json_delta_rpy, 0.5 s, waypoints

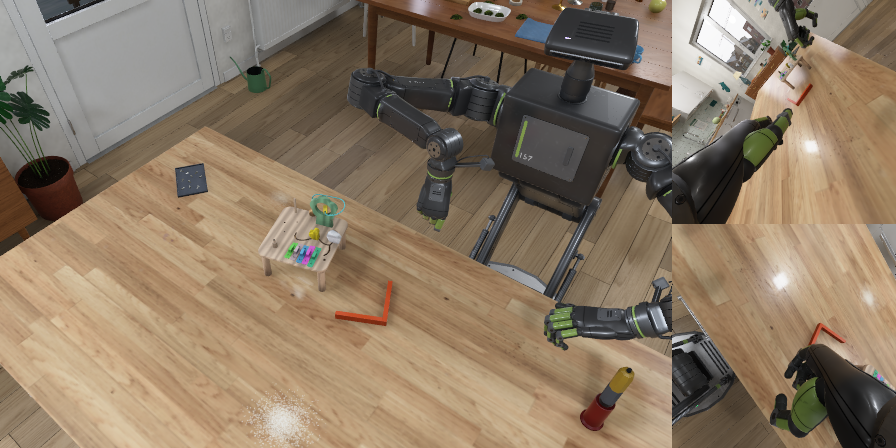R 334 -159 941, -47 -17 -86, 81 29 -50, 14, tips 17 27 107, 17 67 108, 6 43 74, -10 40 66, -21 39 59. L 521 242 943, 23 -16 -96, -17 97 -20, 0, tips 65 -95 80, 23 -80 105, 5 -84 111, -13 -79 106, -32 -68 91. Base. Camera 1257 217 1890, -55 -43 -71, -60 80 -2

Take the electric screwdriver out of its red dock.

{"right": {"position": {"x": -0.2, "y": 0.2, "z": 0.1}, "rotation": {"roll": 0.1, "pitch": 0.0, "yaw": 0.0}, "thumb": {"thumb_x": 0.0, "thumb_y": -0.2, "thumb_z": 0.3}, "index": {"index_x": -0.2, "index_y": 0.0, "index_z": 0.0}, "middle": {"middle_x": 0.0, "middle_y": 0.0, "middle_z": 0.1}, "ring": {"ring_x": 0.0, "ring_y": 0.0, "ring_z": 0.1}, "little": {"little_x": 0.0, "little_y": 0.2, "little_z": -0.1}}, "left": {"position": {"x": -2.6, "y": 44.3, "z": -5.7}, "rotation": {"roll": 5.1, "pitch": -30.4, "yaw": -14.6}, "thumb": {"thumb_x": 0.0, "thumb_y": 0.0, "thumb_z": -0.1}, "index": {"index_x": -0.5, "index_y": 0.2, "index_z": 0.7}, "middle": {"middle_x": -0.1, "middle_y": 0.6, "middle_z": 0.3}, "ring": {"ring_x": 0.0, "ring_y": 0.0, "ring_z": -0.1}, "little": {"little_x": -0.2, "little_y": 0.2, "little_z": 0.1}}}
